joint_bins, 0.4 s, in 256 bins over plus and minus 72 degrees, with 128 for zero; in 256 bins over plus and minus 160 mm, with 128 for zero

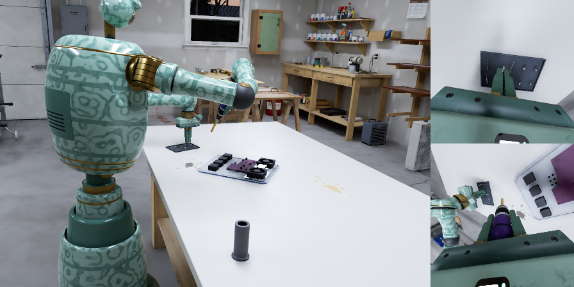R joints 77 53 -60 100 130 -98 -102, 506 -203 248, 4 50 -86, -7 -86 -51, 32. L joints 63 8 -63 66 87 -111 159, 542 51 40, 0 -3 -100, -96 28 -1, 2. Torso joints 307. Base. Camera -716 -1223 557, 72 63 -28, 66 -75 4

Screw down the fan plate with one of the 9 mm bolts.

128 128 128 128 128 128 128 0 120 145 132 170 145 124 149 0 128 128 128 128
